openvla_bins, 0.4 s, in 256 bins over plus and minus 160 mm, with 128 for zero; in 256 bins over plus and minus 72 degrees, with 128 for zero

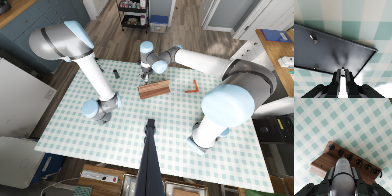R -6 -178 818, -2 40 91, 71 -64 29, 35. L -534 -280 1024, -5 72 69, 99 12 -6, 10. Camera 842, 0 -42 -91

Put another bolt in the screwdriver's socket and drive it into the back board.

128 128 128 128 128 128 79 130 129 119 145 120 113 34
